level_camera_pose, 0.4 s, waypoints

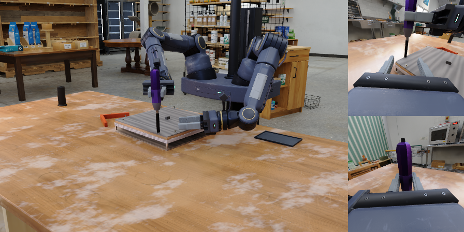R -61 240 1121, -5 2 -100, -100 2 5, 31. L 28 343 1118, -99 9 5, 5 0 100, 64. Base. Camera 431, 0 27 96, 100 0 0
R485560530495502400400502505031 L507586529401509505505500600064 B500500500

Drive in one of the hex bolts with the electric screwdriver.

R485560530495503400400500505000
